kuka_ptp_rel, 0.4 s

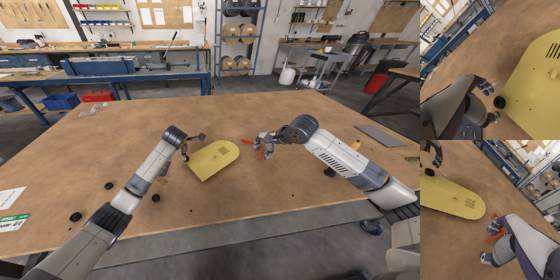R joints 39 61 -31 115 56 -76 28, 542 -307 143, 0 0 -100, 98 18 0, 48, tips 15 16 125, 24 78 125, 6 78 126, -10 40 66, -21 39 59. L joints 46 7 -41 85 10 -88 42, 650 47 71, -1 0 -100, -100 -5 1, 46, tips 15 -16 124, 25 -78 126, 7 -77 126, -10 -42 59, -22 -40 54. Torso joints 627. Base. Head -8 40. Camera 134 -13 589, 76 -11 -64, -14 -99 0

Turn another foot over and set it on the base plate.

R: PTP_REL {A1 0.05, A2 0.05, A3 0.06, A4 0.00, A5 0.12, A6 -0.04, A7 -0.03}
R: GRIP(47.7)
L: PTP_REL {A1 -3.91, A2 10.08, A3 3.03, A4 13.38, A5 6.35, A6 -2.86, A7 1.39}
L: GRIP(50.5)
L: SET_thumb({thumb_x -0.1, thumb_y 1.1, thumb_z 0.0})
L: SET_index({index_x -1.2, index_y -0.2, index_z -1.0})
L: SET_middle({middle_x 0.0, middle_y -1.3, middle_z -1.0})
L: SET_ring({ring_x 0.1, ring_y 1.4, ring_z 5.3})
L: SET_little({little_x 0.7, little_y 1.4, little_z 4.2})
SET_torso({t1 -0.8})
